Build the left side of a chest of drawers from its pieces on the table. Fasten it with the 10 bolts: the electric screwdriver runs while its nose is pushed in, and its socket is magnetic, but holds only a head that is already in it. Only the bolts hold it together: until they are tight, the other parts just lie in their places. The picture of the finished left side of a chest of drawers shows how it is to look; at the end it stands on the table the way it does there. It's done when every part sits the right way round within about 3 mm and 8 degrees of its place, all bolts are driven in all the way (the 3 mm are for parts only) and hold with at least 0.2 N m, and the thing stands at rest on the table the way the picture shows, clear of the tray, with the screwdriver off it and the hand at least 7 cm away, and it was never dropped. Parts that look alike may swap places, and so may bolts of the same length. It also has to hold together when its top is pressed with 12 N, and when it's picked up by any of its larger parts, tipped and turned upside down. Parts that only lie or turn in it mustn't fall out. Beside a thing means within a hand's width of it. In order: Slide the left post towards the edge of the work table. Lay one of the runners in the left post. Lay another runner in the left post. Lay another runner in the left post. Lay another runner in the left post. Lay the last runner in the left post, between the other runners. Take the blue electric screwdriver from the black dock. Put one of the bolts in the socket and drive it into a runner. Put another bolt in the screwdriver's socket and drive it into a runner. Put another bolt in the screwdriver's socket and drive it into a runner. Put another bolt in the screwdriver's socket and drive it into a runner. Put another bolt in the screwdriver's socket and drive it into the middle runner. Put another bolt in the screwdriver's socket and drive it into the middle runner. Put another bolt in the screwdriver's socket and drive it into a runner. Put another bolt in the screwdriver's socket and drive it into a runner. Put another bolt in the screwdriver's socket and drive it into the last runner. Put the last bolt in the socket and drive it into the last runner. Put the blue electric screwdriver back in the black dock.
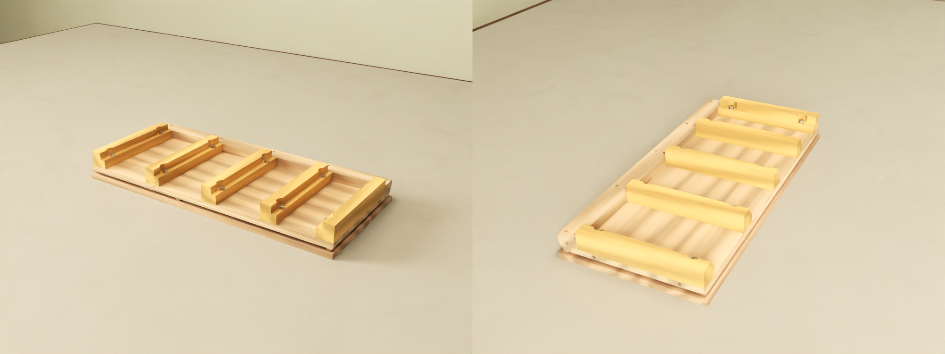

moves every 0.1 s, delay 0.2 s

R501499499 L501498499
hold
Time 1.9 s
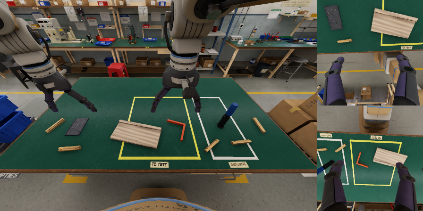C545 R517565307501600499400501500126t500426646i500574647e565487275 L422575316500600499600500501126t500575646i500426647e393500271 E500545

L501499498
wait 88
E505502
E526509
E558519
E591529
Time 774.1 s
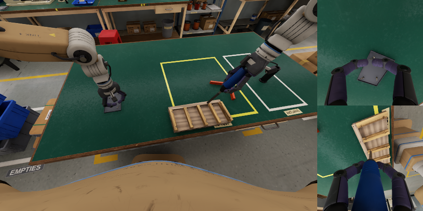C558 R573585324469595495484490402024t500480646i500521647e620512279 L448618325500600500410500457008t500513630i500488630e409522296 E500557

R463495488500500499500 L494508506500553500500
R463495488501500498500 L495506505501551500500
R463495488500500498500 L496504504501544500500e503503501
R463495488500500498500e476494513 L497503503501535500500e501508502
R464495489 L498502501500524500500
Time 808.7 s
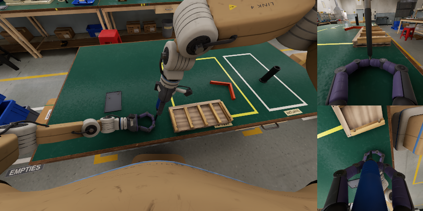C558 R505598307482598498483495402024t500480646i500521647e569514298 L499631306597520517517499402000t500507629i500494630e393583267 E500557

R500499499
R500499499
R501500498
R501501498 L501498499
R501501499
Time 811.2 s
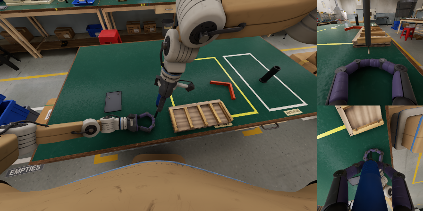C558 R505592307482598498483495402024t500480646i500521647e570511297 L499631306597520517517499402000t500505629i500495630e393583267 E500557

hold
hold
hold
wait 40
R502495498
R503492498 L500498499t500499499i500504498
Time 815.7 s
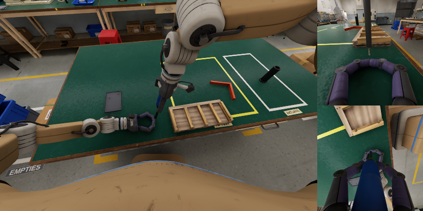C558 R505593307482598498483495402024t500480646i500521647e570511298 L499631306597520517517499402000t500505629i500495630e393583267 E500557

R509489499 L499496499t500498499
R515488499500500499500 L499494499
R525489499500500498500 L500493498t500499499i500503498
R534492498501500498500 L500492498t500502500i500499499
R542494499501500497500 L504489499t500505501i500496500
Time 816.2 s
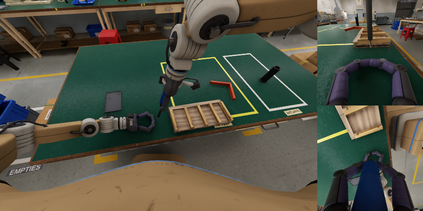C558 R511589307483599498483495402024t500480646i500521647e576508297 L499629305597520517517499402000t500505629i500495630e392582267 E500557

R546495499500500496500 L511485499i500495501
R547496499500500496500e533489488 L519482500
R547498498500500497500e533487485 L526480500
R547498497500500497500 L532481500500500501500
R548497498500500496500 L536485501
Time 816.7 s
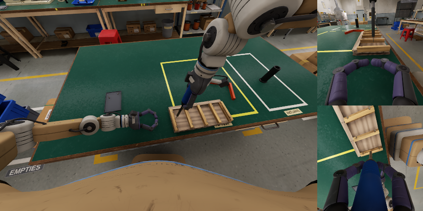C558 R536587307488599500483498402024t500480646i500521647e595504291 L506621306597520517517499402003t500510630i500490630e393582270 E500557

R548496499500500496500e530496483 L540491500500500502500
R547495498501500496500e528491479 L542495499500500503500
R546495498501500496500 L542496498500499503500
R546496498500500496500e525498480 L541497498500499503500e536504514
R545497498500500496500e521496479 L539499499499500503500
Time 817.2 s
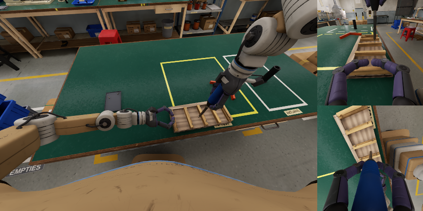C558 R561586307494600501482500402024t500480646i500521646e612502281 L527618306596523517518499402003t500510630i500490631e408586277 E500557

R540497499501500497500e518496480 L534501499499500503500
R533499498501500497500 L527502499500499503500
R525503498500500497500 L518503499
R514505498 L509503499
R506506499 L503502500
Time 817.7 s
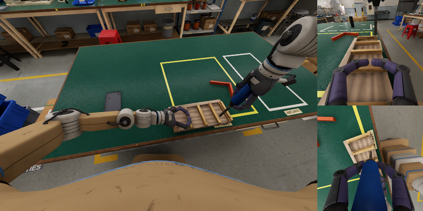C558 R581587306499600501483501402024t500480646i500521646e622503272 L544619306594528517518499402003t500510630i500490631e424587281 E500557

R502504499
R500502498
R499501498501500499500
hold
hold
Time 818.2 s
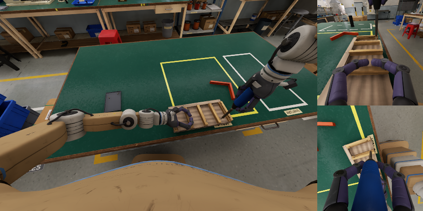C558 R584591306500600502483501402024t500480646i500521646e623505272 L545620306594528517518499402003t500510630i500490631e425587281 E500557

L499499499
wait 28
R497498499
R496499499
R496499499
R498499498
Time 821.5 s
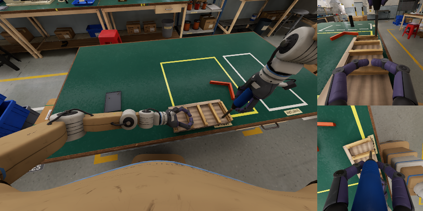C558 R583591306500600502483502402024t500480646i500521646e622505272 L545620306594528517518499402003t500510630i500490631e425587281 E500557

R499499498
R499499499
R499500499
R499500499
R499500499
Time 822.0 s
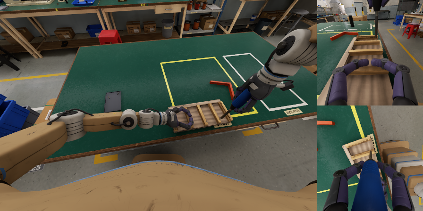C558 R582592306500600502483502402024t500480646i500521646e622505273 L545620306594528517518499402003t500510630i500490631e425587281 E500557

R499501499
R499501498
R499501498
R498501499
R498500499
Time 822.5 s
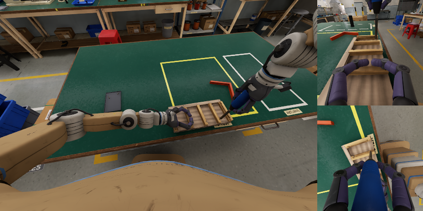C558 R583593306500600502483502402024t500480646i500521646e623506273 L545620306594528517518499402003t500510630i500490631e425587281 E500557

R499499499
hold
hold
hold
hold
hold
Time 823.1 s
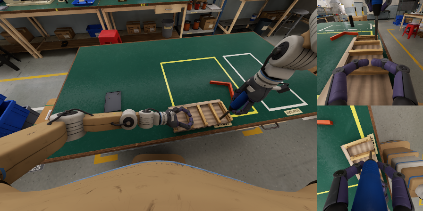C558 R582595306500600502483502402024t500480646i500521646e623506274 L545620306594528517518499402003t500510630i500490631e425587281 E500557

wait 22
R499499499
R499502499
R499504499
R499506498
hold
hold
R500502499
